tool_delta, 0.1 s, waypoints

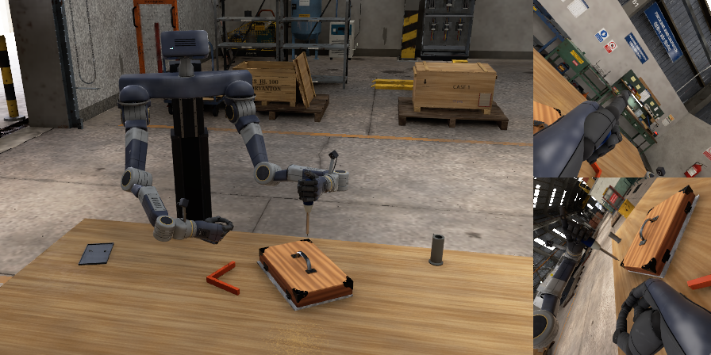R -148 830 1753, 49 9 87, 83 25 -50, 0, tips 18 40 106, 20 50 107, 6 45 62, -10 43 56, -22 42 51. L 75 674 1712, -98 -7 -16, -17 13 98, 0, tips 64 -96 80, 22 -36 72, 5 -34 73, -11 -33 71, -29 -45 76. Base. Camera 946, 0 35 93, 100 1 0

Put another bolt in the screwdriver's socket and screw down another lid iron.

R499502501500499501500t500503498i500497498m500500500r500500500l500500500 L488502499500499500500t500500500i500497496m500496493r500497494l500500498 B500500500
